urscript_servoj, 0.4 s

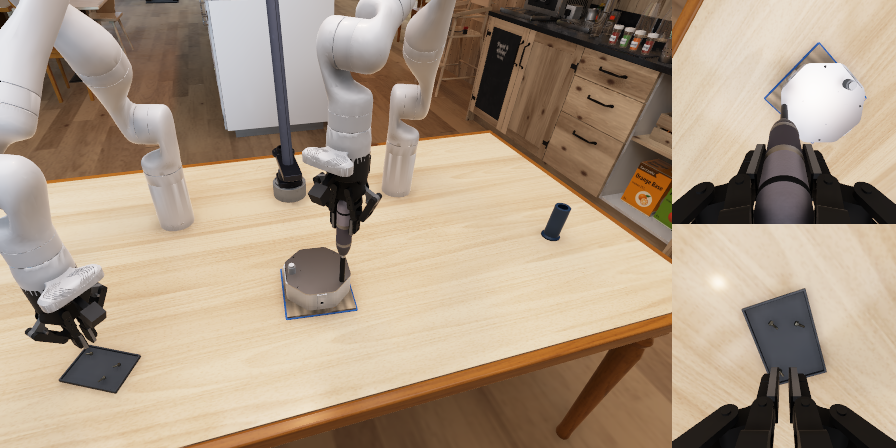R joints -13 34 5 103 -4 43 65, 493 -458 856, 0 0 -100, 71 -71 0, 8. L joints 24 32 -23 81 13 69 3, 460 26 989, 1 0 -100, -78 -63 0, 32. Camera 1028 -170 1438, -76 24 -61, 28 96 2
servoj([-0.2348, 0.5943, 0.0825, 1.7962, -0.0705, 0.7513, 1.1413]) # right
rq_move(231) # right
servoj([0.4109, 0.5521, -0.3940, 1.4171, 0.2202, 1.2088, 0.0577]) # left
rq_move(158) # left

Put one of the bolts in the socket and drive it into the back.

servoj([-0.2830, 0.6153, -0.0350, 1.7840, 0.0252, 0.7411, 1.4258]) # right
rq_move(228) # right
servoj([0.4085, 0.5567, -0.3943, 1.4264, 0.2196, 1.1951, 0.0588]) # left
rq_move(188) # left
